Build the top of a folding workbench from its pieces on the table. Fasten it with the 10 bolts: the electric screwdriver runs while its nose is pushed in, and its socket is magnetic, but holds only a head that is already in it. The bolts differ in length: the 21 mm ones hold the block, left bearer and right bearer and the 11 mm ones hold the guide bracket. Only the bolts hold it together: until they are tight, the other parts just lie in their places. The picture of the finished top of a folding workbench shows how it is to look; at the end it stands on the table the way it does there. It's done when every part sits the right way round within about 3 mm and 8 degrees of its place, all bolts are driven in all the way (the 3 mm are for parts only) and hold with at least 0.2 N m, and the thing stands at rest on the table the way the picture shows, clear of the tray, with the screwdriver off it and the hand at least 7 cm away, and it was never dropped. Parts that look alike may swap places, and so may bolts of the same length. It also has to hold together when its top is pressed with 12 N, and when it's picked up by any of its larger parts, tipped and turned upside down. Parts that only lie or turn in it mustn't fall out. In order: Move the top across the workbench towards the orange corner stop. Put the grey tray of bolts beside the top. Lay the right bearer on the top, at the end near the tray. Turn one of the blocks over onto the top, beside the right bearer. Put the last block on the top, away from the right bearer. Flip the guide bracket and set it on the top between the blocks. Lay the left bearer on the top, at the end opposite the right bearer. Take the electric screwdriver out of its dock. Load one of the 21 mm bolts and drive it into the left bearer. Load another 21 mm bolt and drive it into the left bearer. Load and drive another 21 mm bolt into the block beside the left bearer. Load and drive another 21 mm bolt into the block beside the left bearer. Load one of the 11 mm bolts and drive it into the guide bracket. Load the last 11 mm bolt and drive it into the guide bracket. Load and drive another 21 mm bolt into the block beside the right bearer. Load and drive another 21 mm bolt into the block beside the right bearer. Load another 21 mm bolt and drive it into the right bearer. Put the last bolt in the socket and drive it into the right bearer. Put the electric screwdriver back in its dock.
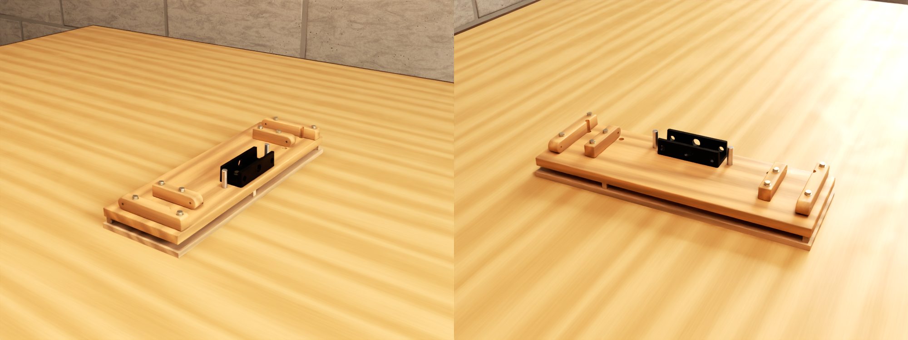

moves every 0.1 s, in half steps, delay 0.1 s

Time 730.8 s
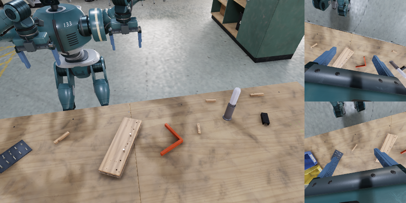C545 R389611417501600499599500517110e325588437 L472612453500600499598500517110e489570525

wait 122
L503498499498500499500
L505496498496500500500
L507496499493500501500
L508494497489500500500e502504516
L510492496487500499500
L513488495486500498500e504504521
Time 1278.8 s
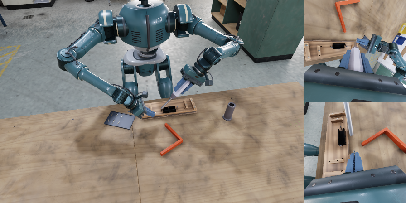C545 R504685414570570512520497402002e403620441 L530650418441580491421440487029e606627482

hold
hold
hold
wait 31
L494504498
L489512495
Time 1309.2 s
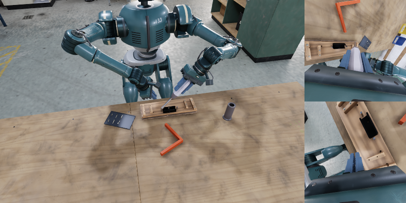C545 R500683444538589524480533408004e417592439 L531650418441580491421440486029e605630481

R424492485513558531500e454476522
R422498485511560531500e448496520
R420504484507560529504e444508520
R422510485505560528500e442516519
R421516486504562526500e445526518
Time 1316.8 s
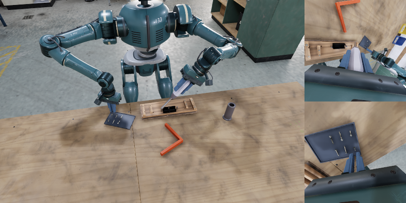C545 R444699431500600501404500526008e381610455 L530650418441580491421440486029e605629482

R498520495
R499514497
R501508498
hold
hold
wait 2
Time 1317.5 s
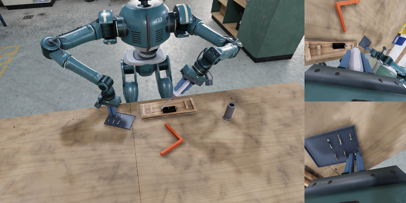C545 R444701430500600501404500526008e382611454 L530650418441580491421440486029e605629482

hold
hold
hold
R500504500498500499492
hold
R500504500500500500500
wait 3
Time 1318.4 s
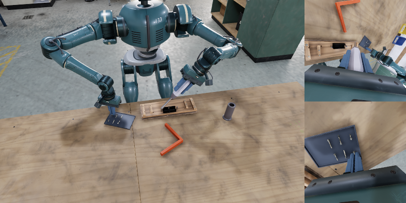C545 R444701430500600500404500526002e382611454 L530650418441580491421440486029e605629482

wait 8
R499498502
R499490502
R505476498499494497500
R515466495500484494500
R529462493500470489500
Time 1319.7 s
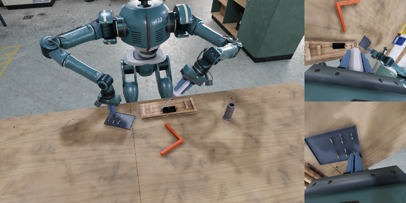C545 R445697430502600500402502521002e381610455 L530650418441580491421440486029e605629482

R543462490500458485500
R558462485498446480500
R566464482495438476500e517490485
R570466484493436475500
R570468484489436474500
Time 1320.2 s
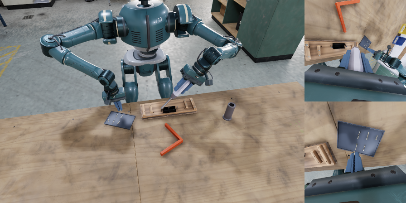C545 R460687426519598502406519473002e384607452 L530650418441580491421440486029e605629482

R567472485487434473500
R568472483486434472500
R571480482481436473500
R571490482477438471500
R572500483476440470500
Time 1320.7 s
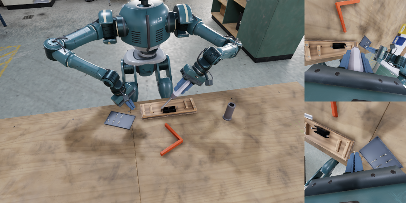C545 R479682421540592506444529423002e390611448 L531650418441580491421440486029e605629482

R573504481473440471500
R574508479471442471500
R572510478469444470500
R566512482469448472500e535538484
R559510484470456474500
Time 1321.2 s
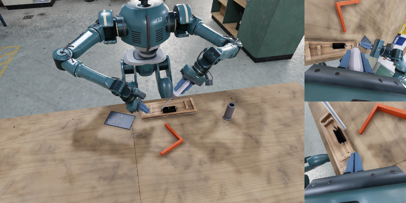C545 R498684416559580509497514401002e399622443 L530650418441580491421440486029e605629482

R548508490474466478500
R533504494480476485500
R517502496490486494500
hold
R500500500500500500500
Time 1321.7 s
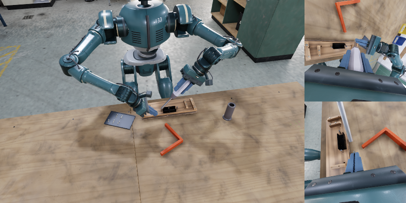C545 R506685414565575511517499401002e404627442 L531650418441580491421440486029e605629482

hold
hold
hold
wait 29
L496504500
L489512500
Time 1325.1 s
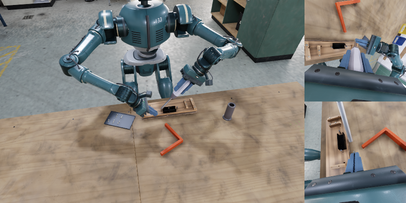C545 R505685415566575510516499401002e404627442 L530650418441580491421440486029e605630482

L483522499
L481524499
L483520499
L489512500
R500498500 L494506500
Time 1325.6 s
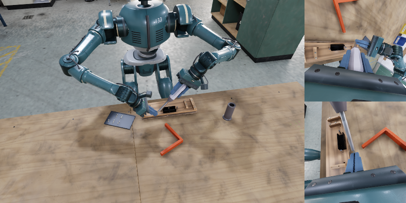C545 R505685415566575510516499401002e404627442 L526656418441580491421440486029e603632480

L496504500
hold
L497502501
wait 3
R502498501499500497500
hold
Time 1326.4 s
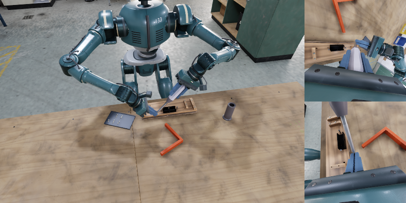C545 R505685415565575510516499401002e403627442 L526656418441580491421440486029e603632480

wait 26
L498502499
L498504499
L496508498
L493510497
L490512498
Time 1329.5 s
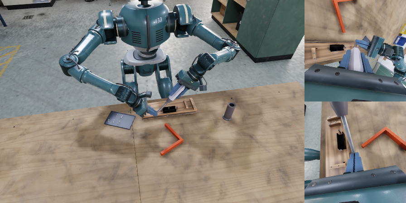C545 R505685414565575510516499401002e403627442 L525657418441580491421440486029e603633480

L490512498
L491510501
hold
L494504500
L496500500
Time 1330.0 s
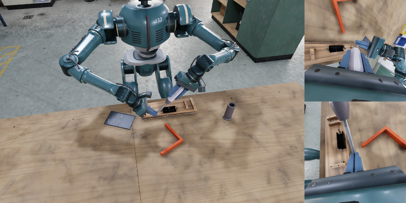C545 R505686415565575510516499401002e403627442 L524658417441580491421440486029e602633480

L497496501
L501496503499500502500
L501496503
hold
hold
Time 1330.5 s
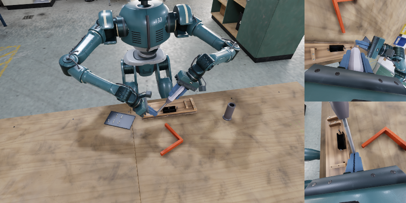C545 R505685415566575510516499401002e403627442 L525657418441580490421440486029e603633480

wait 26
L498498499
L500494500
L502494501
hold
hold
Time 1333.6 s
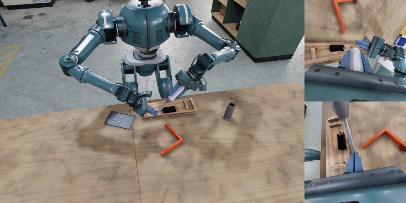C545 R506685415566574510517499401002e403627442 L525657418441580490421440486029e603633480

hold
hold
hold
hold
hold
hold
L500496500
hold
hold
hold
hold
hold
hold
hold
hold
hold
L500498500
hold
hold
hold
R500500500
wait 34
R500502500500500500515
R500502500500500500511
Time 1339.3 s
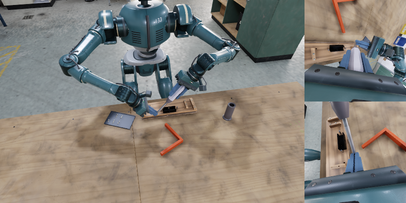C545 R505685415566574510516499401006e403627442 L525657417441580490421440486029e603633480

hold
hold
R500498500
R496494500 L504496502
R490488498 L506490502
R486484498 L507484503
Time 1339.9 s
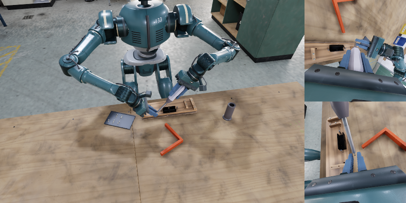C545 R505684415566574510516499401013e402627442 L526656418441580490421440486029e603632480

R484482497 L509484504
R486484496 L510488502
R491488501500500500495 L506492502501500498500
R496498514 L498494506501500492500
R498506532500500500490 L490494513502500479500
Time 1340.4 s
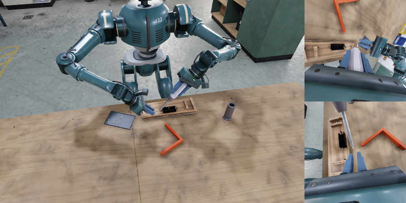C545 R502680414566574510516499401006e399625443 L527654418442581491421441486029e604631480

R494512552 L484492523505500467500
R490516565 L478488532508500456500
R489522572 L473484539510500446500
R490528565 L473484539508500445500
R493530547 L475492533507500453500
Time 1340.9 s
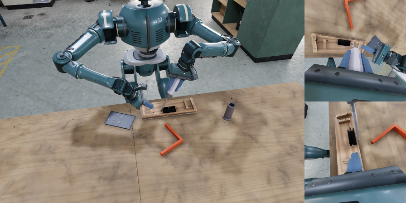C545 R500685429566574510516499401000e393626447 L522651426476597496405475483029e593619468

R498530530e500504500 L483504525507500464500e451458466
R501524513 L491512516506500476500e471466481
R499516502 L496516509503500488500
R500510500 L498514504
L499512502
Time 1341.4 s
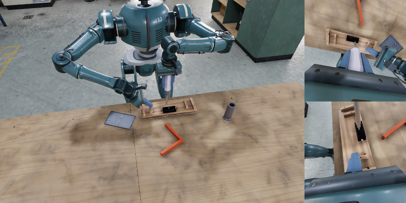C545 R499691434566574510516499401000e393626447 L519653431500600500402500483029e586613463

R500504500 L501506498
hold
hold
L500498500
hold
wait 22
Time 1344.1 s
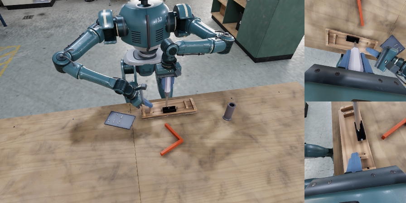C545 R499691434566574510516499401000e393626447 L519655431500600500402500483029e586613463

hold
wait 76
L500500500
L500502500
L500506500
L501510498
